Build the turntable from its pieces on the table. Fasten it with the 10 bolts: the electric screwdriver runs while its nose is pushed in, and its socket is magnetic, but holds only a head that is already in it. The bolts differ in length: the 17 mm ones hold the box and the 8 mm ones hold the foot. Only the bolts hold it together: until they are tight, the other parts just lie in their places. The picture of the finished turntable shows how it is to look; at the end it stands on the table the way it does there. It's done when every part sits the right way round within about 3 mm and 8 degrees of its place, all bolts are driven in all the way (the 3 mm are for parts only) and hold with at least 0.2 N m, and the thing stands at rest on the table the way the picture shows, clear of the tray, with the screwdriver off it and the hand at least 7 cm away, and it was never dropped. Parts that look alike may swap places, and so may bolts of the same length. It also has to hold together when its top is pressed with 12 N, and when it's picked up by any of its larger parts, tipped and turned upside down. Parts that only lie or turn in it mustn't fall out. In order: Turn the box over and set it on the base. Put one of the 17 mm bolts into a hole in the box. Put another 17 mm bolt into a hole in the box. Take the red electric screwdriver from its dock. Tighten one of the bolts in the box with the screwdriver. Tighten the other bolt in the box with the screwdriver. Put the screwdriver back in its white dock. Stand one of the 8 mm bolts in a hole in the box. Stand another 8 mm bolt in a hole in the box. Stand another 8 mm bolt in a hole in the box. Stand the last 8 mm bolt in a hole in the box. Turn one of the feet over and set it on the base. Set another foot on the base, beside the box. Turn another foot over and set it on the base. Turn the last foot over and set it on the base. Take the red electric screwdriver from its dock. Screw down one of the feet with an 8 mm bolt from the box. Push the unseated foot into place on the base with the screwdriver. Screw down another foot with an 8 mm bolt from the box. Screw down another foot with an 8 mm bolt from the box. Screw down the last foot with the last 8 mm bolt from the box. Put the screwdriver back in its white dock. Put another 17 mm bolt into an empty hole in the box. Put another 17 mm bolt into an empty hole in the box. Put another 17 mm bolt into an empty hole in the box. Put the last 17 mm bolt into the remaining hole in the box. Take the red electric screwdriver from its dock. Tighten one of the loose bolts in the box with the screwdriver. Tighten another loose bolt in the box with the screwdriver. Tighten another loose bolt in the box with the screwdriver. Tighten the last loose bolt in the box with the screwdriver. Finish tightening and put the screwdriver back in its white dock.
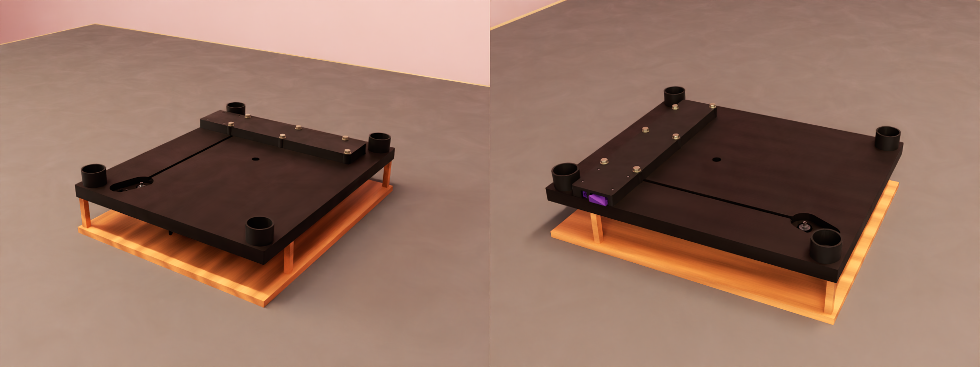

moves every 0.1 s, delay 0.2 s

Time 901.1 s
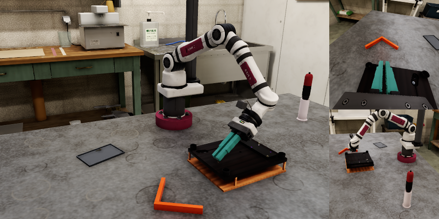C520 R543615454432558455446502584006

R546496515493494510500
R545496518493494510500
R544495519492494509500
R543495520492494509500
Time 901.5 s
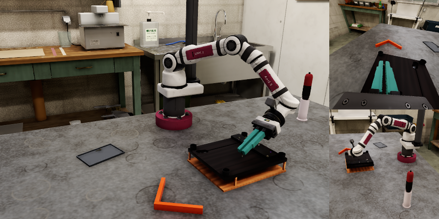C520 R564613460429542444439501579006

R540497520493494509500
R534499518494495507500
R522503513496497505500
R512506507497498503500
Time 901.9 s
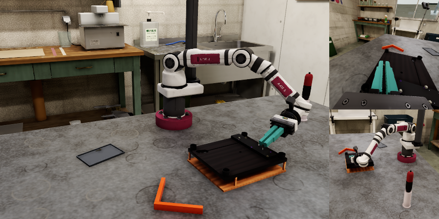C520 R582611469430526434432501573006

R505507502
R501505500
hold
hold
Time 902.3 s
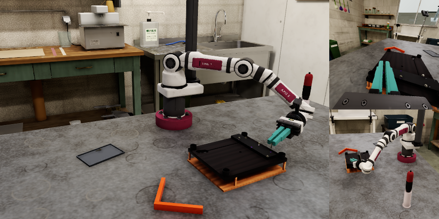C520 R589613473431519431429501571006

hold
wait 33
R500502500500500501500
R501504500
R501504500499500501500
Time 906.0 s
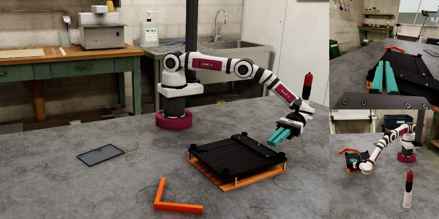C520 R589613473431519431429501571006

R501503500
hold
hold
hold
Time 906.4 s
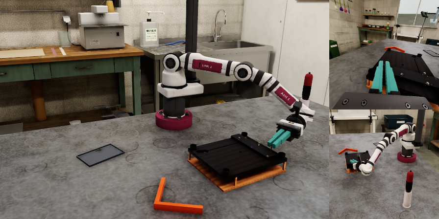C520 R589615473430518431430501571006

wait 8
R499500500
hold
hold
hold
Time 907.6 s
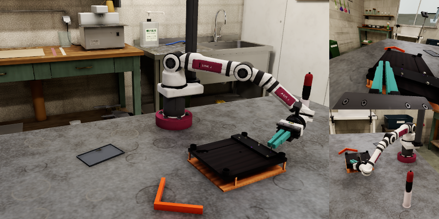C520 R589615473430518430429501571006

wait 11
R500501500
hold
R500501500
R500501500
R500501500
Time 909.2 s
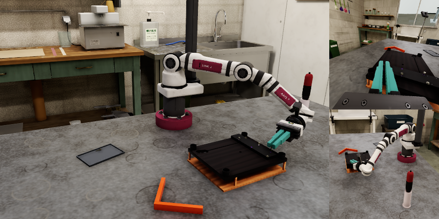C520 R589615473430518430429501571006

R500501500
R500501500
R500502500
R500503500
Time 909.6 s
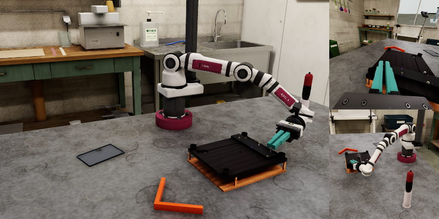C520 R589616473430518430429501571006

R500503500
R500503500
R500503500
hold
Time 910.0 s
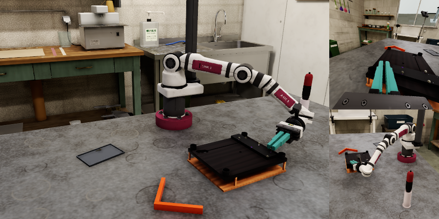C520 R589617473430518430429501571006

R500501500
hold
hold
hold
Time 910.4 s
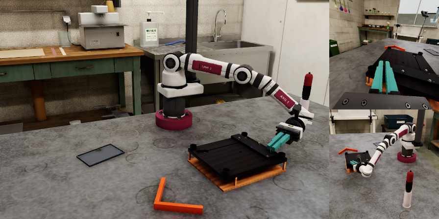C520 R589618473430518430429501571006

hold
hold
hold
hold
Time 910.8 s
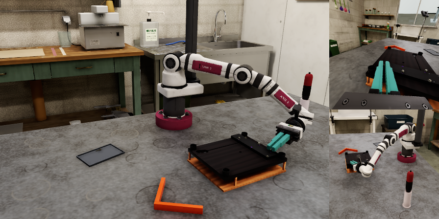C520 R589618473430518430429501571006

hold
hold
hold
R500500500500500500514
R500500500500500500506
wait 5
R500499500
R500497500
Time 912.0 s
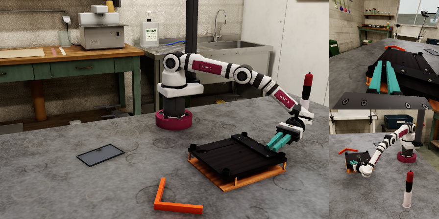C520 R589618473430518430429501571012

R500494500
R500492500
R500491500
R500492500
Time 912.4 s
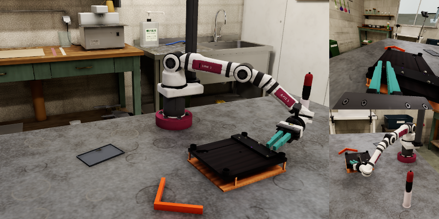C520 R589616473430518430429501571012

R500495500
hold
hold
hold
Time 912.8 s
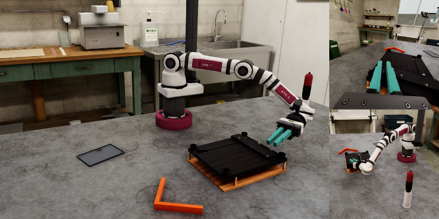C520 R589613473430518430429501571012

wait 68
R500500500500500500505
R496500498501501499500
R489501495502503498500
R478501489503507496500
R467502484505511494500
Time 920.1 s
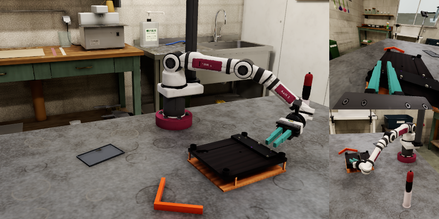C520 R588613472430519431430501572017

R459504482506513492500
R456504482506515491503
R453504484506515490500
R452503486505515490500
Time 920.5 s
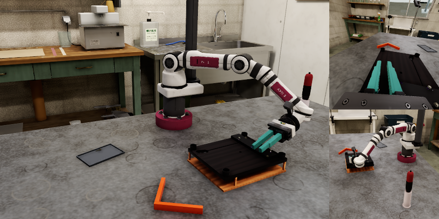C520 R573615465422531446443501582020

R451504489505515490500
R451504491504515489504
R452504493503516489500
R452505494503516489500
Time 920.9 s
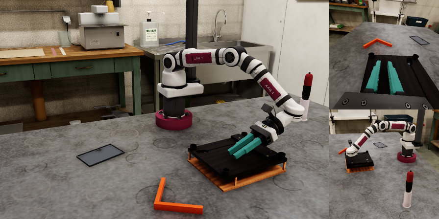C520 R552616459418547467464502593024

R451505497503515489500
R451505500502515488505
R452504502501515488500
R452504504500516489500
